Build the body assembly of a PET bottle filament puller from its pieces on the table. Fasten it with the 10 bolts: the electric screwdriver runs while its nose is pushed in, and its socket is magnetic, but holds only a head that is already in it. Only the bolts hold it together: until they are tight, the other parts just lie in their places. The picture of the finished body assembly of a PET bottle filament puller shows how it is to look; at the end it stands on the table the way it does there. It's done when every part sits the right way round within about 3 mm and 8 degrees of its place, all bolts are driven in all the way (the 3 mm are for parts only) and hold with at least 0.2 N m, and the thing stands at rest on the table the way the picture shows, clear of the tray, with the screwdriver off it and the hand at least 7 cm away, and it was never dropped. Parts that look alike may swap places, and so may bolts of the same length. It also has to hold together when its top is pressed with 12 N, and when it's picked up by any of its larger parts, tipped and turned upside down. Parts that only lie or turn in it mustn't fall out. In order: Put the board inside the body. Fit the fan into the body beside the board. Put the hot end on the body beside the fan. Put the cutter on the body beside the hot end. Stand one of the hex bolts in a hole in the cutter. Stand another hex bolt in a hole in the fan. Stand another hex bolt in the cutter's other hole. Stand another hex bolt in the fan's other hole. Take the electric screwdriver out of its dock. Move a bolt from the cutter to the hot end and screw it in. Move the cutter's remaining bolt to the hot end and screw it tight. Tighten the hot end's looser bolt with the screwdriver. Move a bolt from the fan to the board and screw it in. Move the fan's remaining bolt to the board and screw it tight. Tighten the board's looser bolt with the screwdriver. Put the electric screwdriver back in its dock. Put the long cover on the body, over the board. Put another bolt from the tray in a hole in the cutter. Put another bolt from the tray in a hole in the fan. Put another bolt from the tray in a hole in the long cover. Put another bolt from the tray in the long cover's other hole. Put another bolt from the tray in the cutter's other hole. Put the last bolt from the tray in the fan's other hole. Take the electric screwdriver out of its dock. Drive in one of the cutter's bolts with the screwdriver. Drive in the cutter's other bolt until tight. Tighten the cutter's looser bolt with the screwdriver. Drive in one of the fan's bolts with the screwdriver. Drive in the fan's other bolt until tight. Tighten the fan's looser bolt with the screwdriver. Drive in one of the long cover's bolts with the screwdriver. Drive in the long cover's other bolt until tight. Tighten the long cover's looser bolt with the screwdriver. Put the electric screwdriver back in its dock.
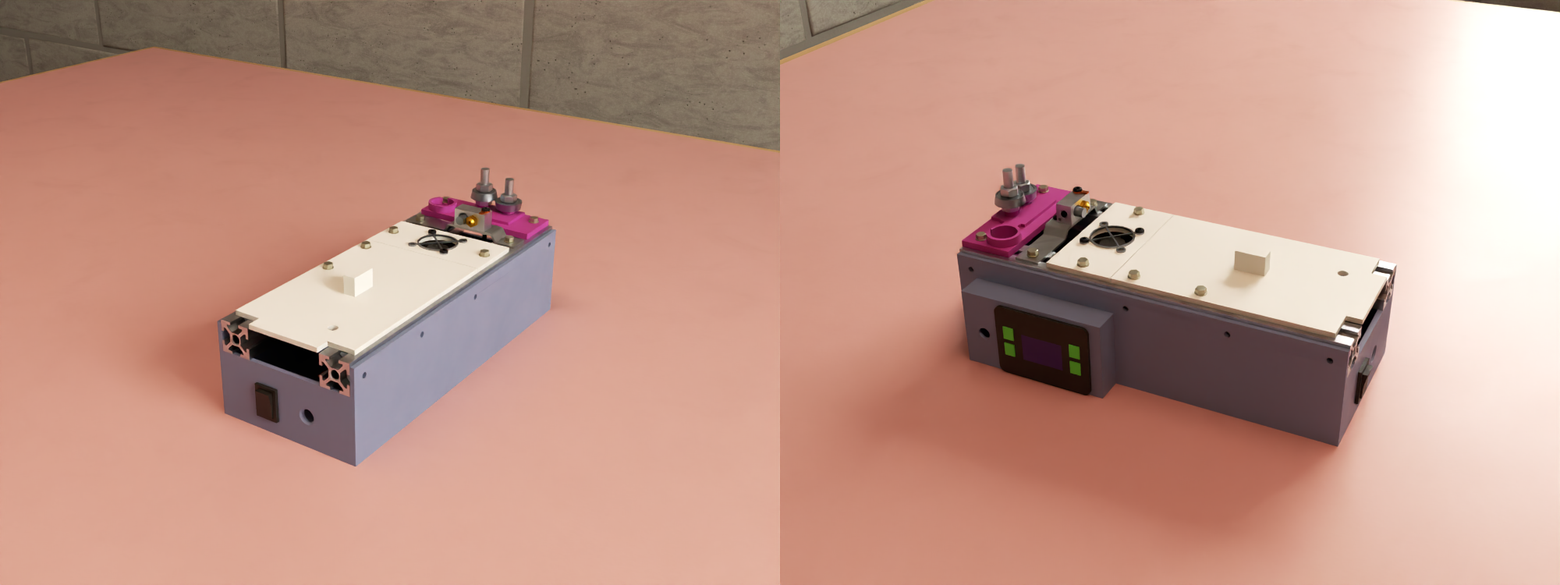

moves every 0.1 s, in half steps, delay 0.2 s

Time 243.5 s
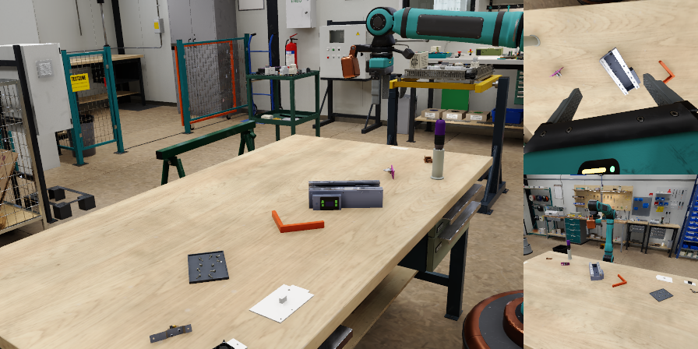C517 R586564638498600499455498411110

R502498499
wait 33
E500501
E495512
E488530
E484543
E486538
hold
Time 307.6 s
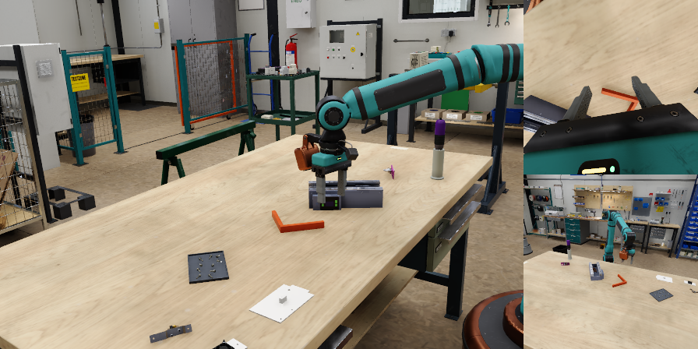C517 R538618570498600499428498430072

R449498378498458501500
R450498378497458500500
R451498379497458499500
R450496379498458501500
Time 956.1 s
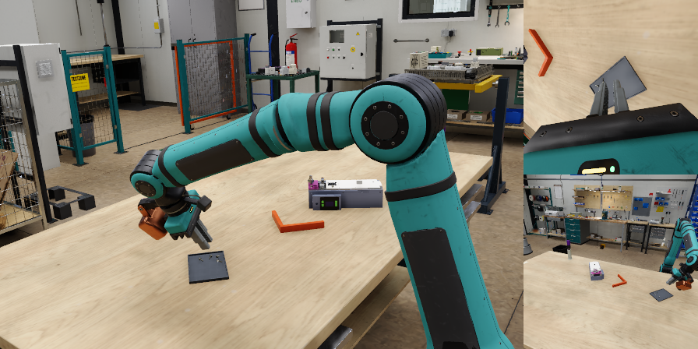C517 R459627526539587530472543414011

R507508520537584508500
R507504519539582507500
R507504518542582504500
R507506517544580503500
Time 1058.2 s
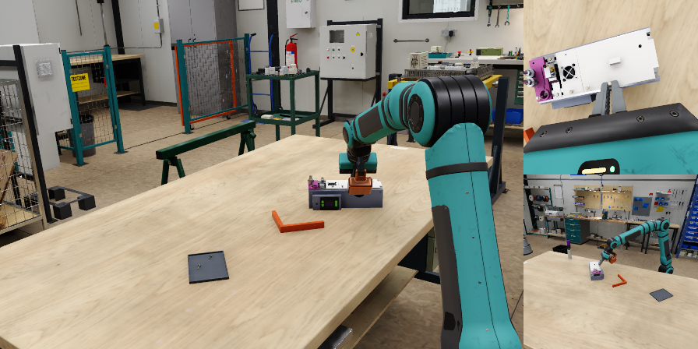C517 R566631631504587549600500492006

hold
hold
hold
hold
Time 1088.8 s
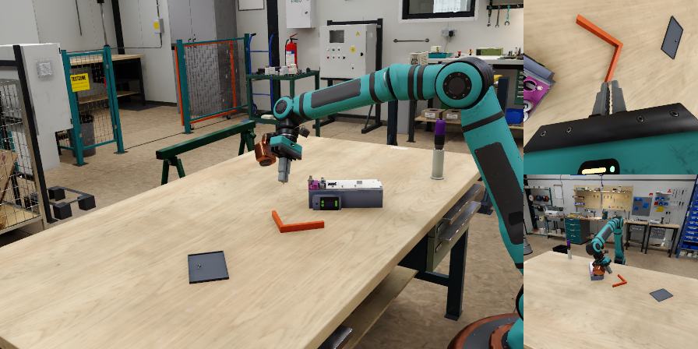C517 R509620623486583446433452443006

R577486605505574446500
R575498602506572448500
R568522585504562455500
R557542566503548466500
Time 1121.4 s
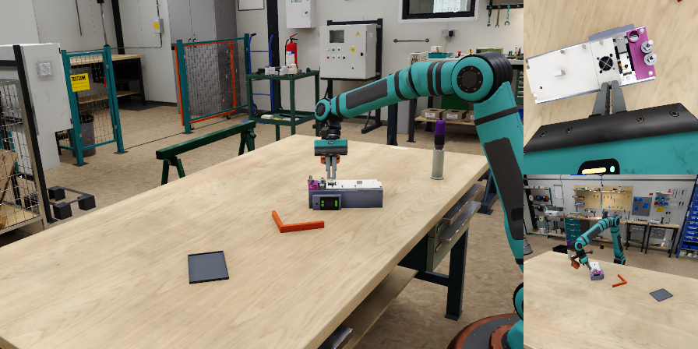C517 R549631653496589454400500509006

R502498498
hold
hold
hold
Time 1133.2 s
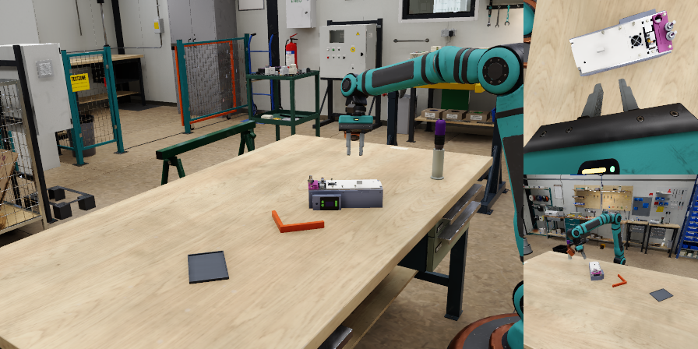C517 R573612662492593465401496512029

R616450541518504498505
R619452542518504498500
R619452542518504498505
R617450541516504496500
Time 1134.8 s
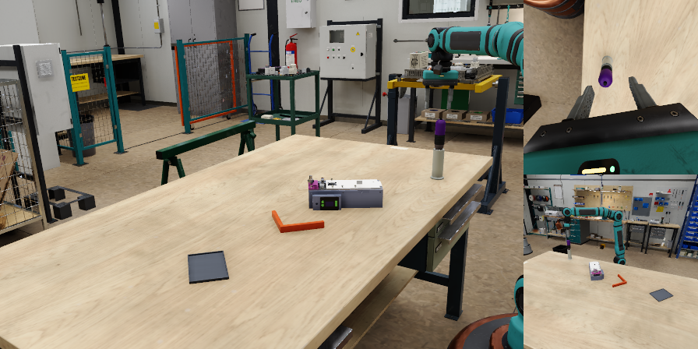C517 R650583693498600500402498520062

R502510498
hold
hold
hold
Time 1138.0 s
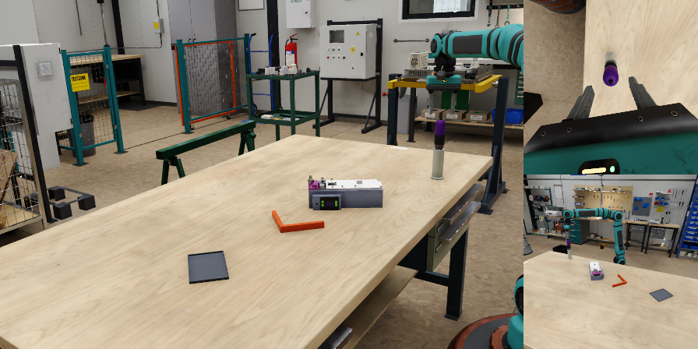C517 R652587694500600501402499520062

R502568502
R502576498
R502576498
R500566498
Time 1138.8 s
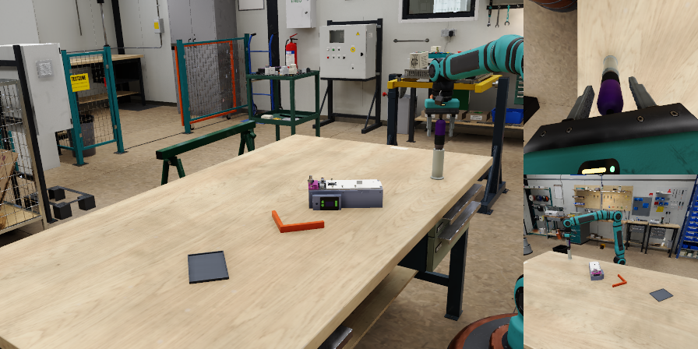C517 R652609695500600501402499521062

hold
R500496498500500500460
R500496498500500500460
R502496498500500500460
R502498498500500500460
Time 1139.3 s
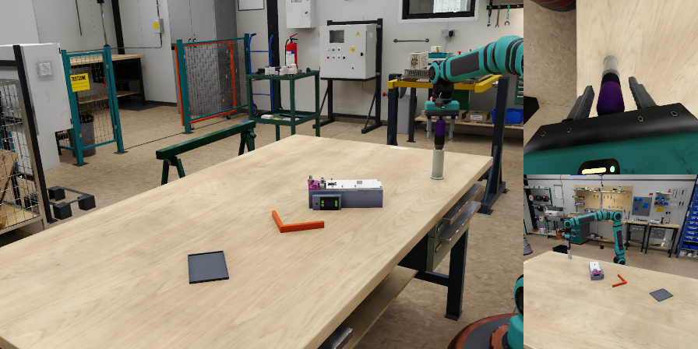C517 R652610695500600501402499521062

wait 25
R501492496
R501484496
R503464497
R504444499
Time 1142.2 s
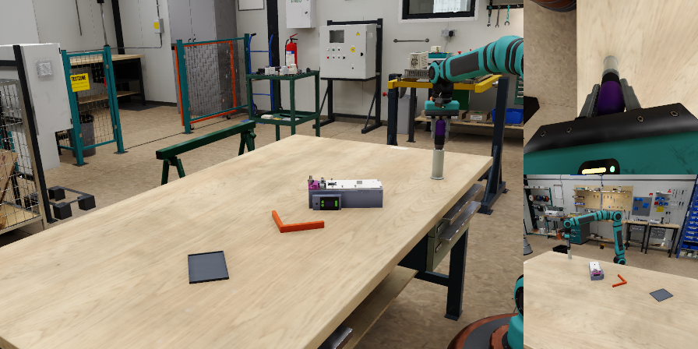C517 R652610695500600501402500521035

R504428501
R502418500502500500500
R502402500
R500386500
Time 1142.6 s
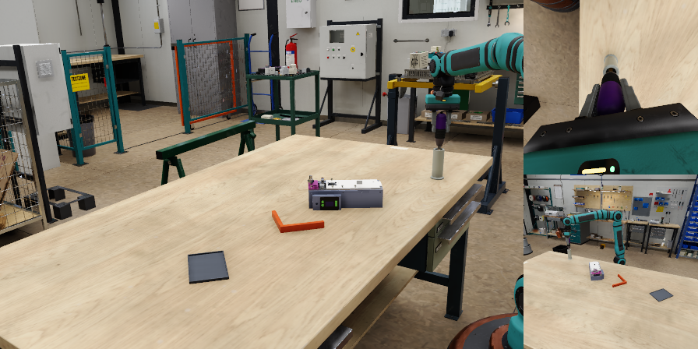C517 R653603695500600501402499520035

R498388500
R495404497500502500500
R471430488500508502500
R440450478500516502500
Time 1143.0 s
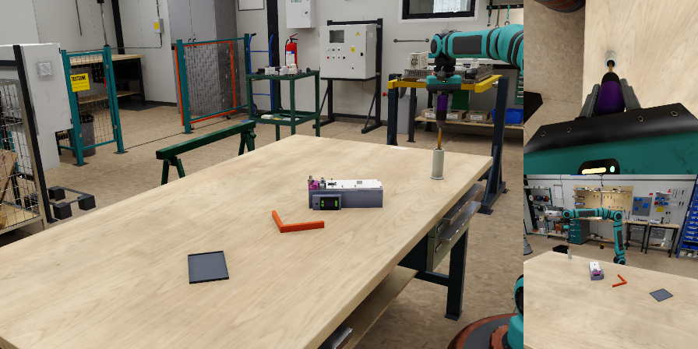C517 R653585695500600502402499520035

R406472466500522502500
R388488456500528500500
R379498450500530500500
R377502449501532502500
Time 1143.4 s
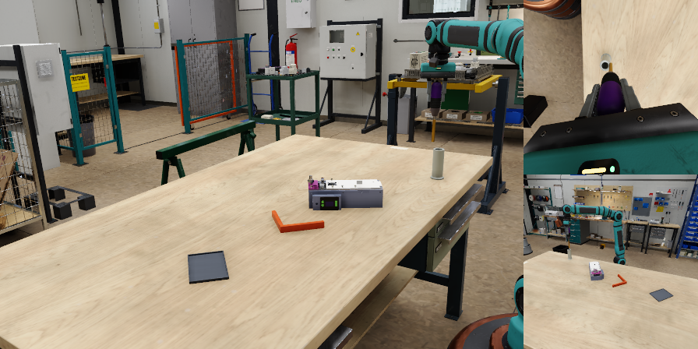C517 R644576693499600502404499528035

R376502448501532502500
R379500449501532502500
R375500449501532502500
R375504451499532503500
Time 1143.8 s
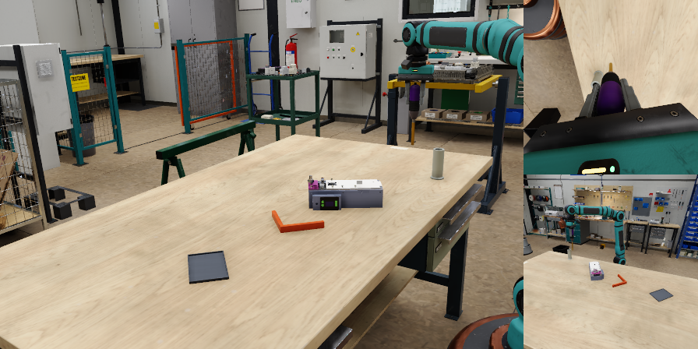C517 R623576684500600502411499545035

R373508453499532503500
R372510454500532503500
R370508454501532502500
R372506453500530503500
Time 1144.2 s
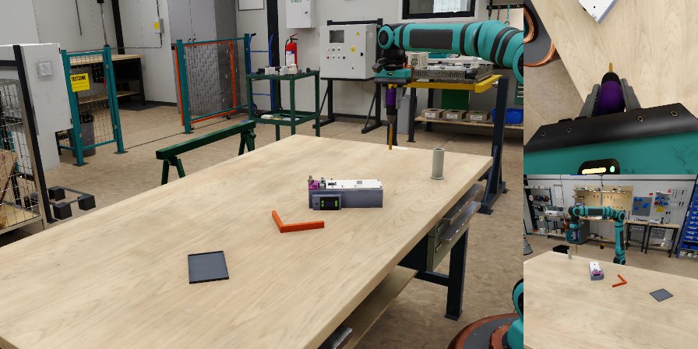C517 R601578676500600501421499561035

R372504453499530501500
R376504453499532501500
R375504455499532502500
R374506453500532503500
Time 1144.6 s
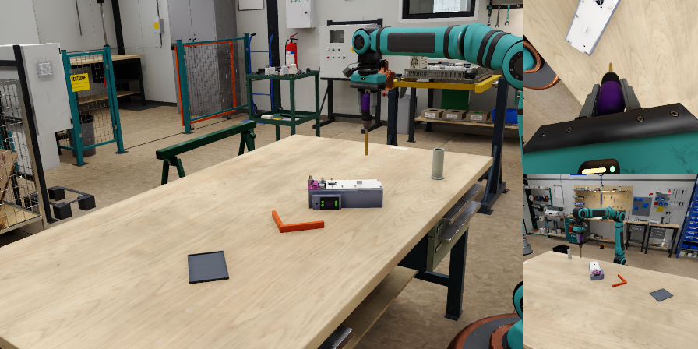C517 R579579669499600501434499575035

R373508454500532503500
R373510457500532500500
R379516458500530500500
R386520459499528502500
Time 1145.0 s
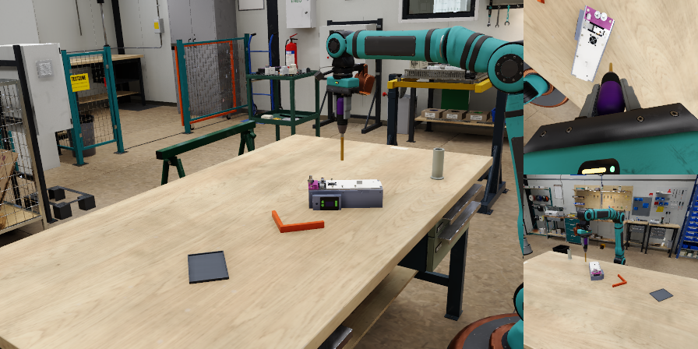C517 R557581661499600501450499586035

R410528466499522502500
R440532473499516502500
R469526485
hold
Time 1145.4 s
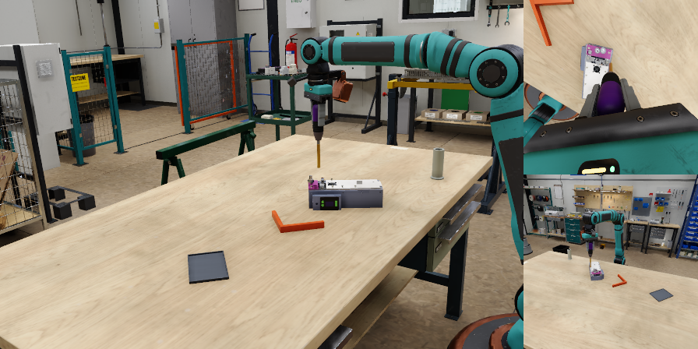C517 R537585654500600500465500594035

hold
hold
R501496498
hold
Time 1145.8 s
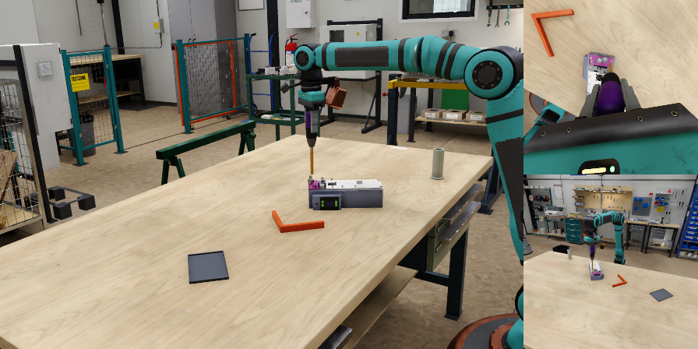C517 R533589652499600500469500595035

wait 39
R503500497
R509510497
R514518496
R514522496
R510520495
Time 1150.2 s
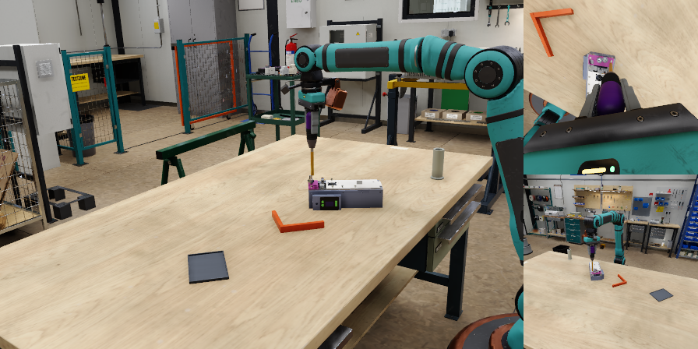C517 R534590652499600500469500595035

R504514495
R501506496
R501504496
hold
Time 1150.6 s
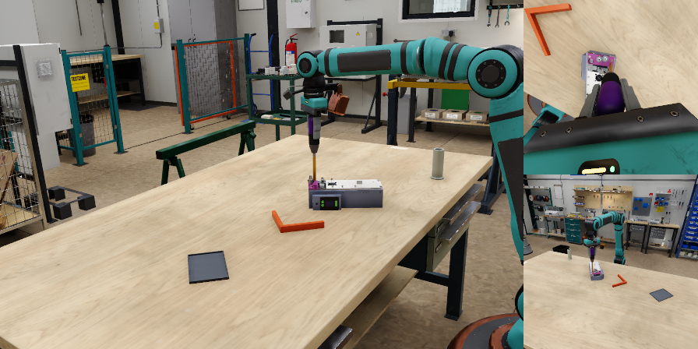C517 R535594652499600500469500595035

R503500497
hold
hold
hold
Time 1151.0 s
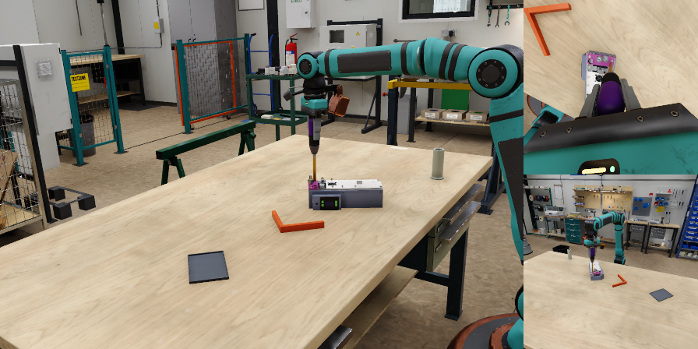C517 R535595652499600500469500595035

hold
hold
hold
hold
hold
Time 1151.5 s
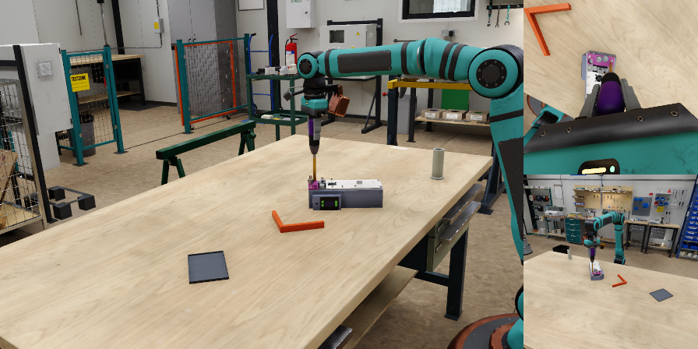C517 R535595652499600500469500595035

hold
hold
hold
R501496498
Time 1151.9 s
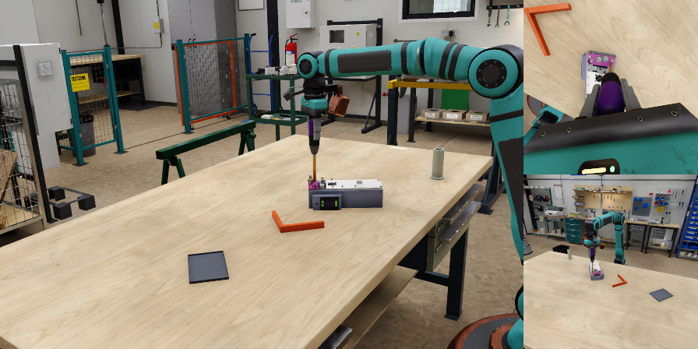C517 R535595652499600500469500595035

R500486500
R496476499
R489476501
R483484501
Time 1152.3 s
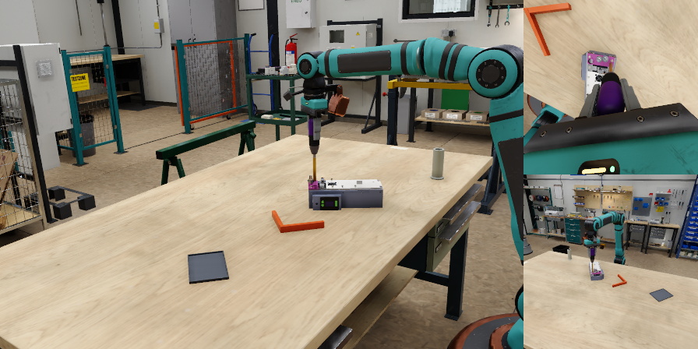C517 R535595652499600500469500595035

R483494501
R489500501
R496502499
R501502498
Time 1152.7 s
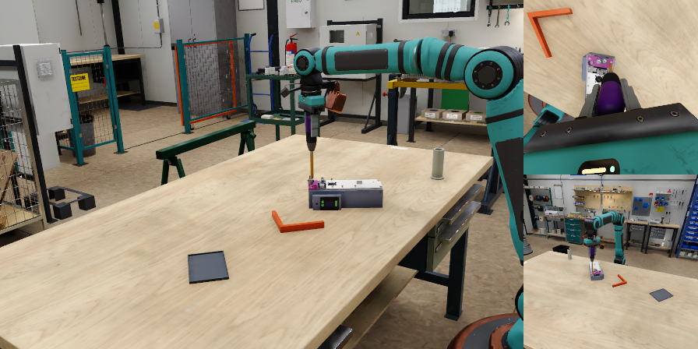C517 R533592652500600500468500595035

hold
hold
hold
R503496497
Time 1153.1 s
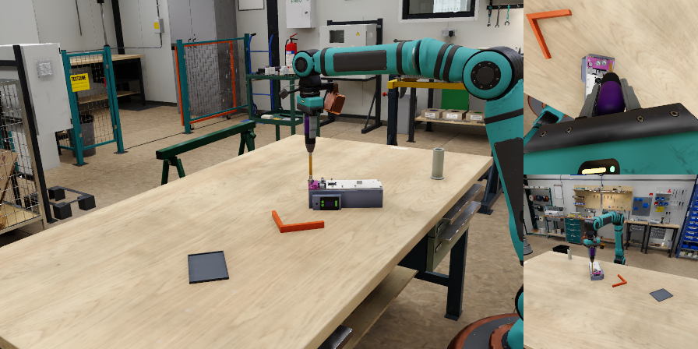C517 R532593653499600500469500595035

R503498497
hold
R503496499
hold
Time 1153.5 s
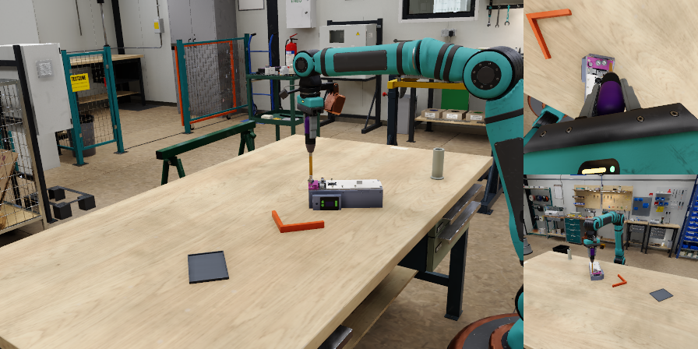C517 R533593653499600500469500595035

hold
hold
hold
hold
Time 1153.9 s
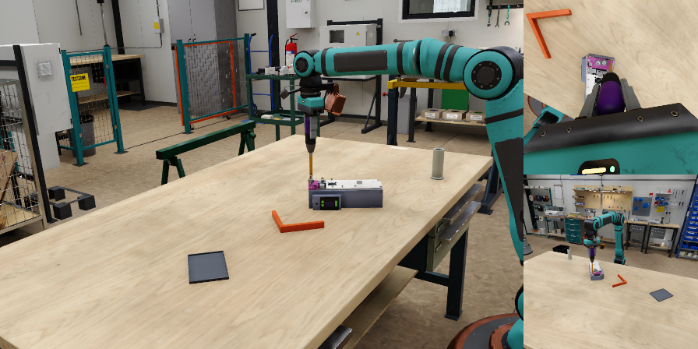C517 R533593653499600500469500595035

hold
hold
hold
hold
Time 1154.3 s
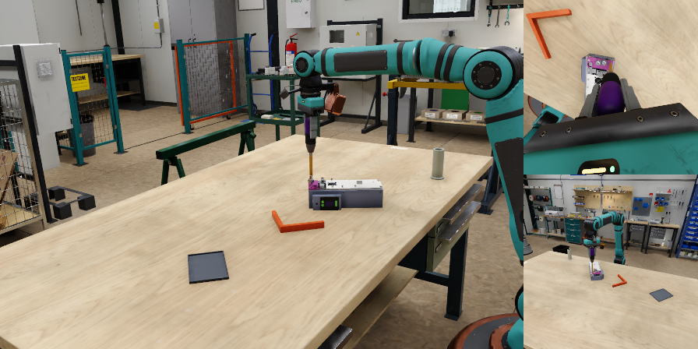C517 R533593653499600500469500595035

hold
R501498498
R501500498
R501504498
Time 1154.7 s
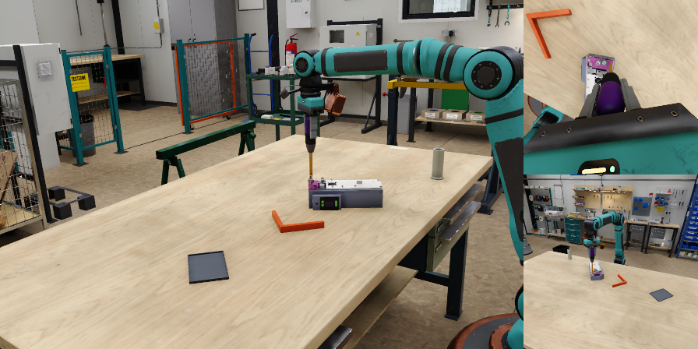C517 R533593653499600500469500595035

R501506498
hold
R501504498
R503504499
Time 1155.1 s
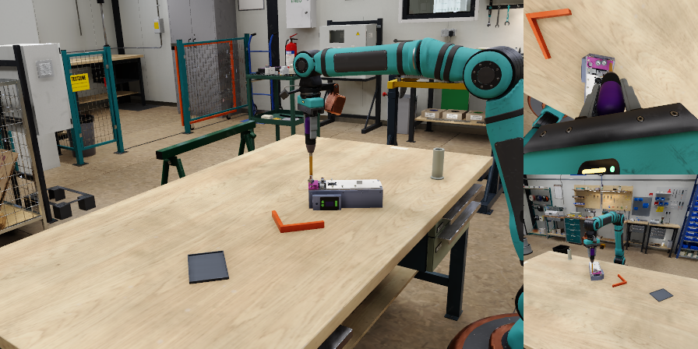C517 R533594653499600500469500595035

hold
hold
hold
hold
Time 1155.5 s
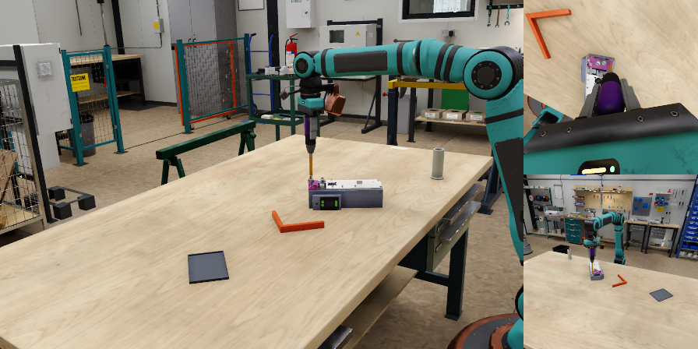C517 R533594653499600500469500595035

R501504498
hold
hold
hold
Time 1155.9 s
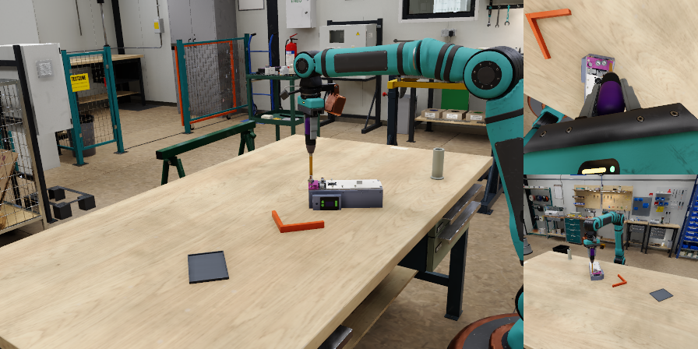C517 R533594653499600500469500595035

R503504499
hold
hold
hold
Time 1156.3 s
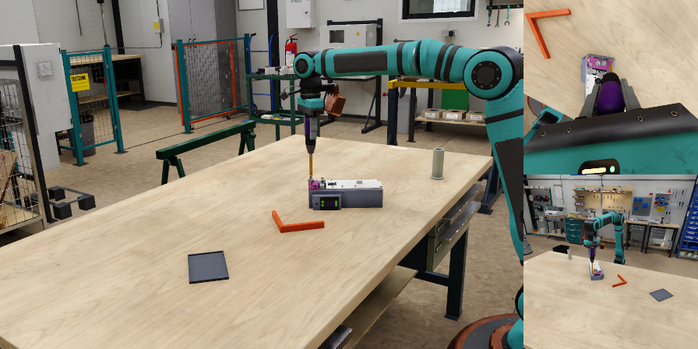C517 R533594653499600500469500595035

hold
hold
hold
R501502496
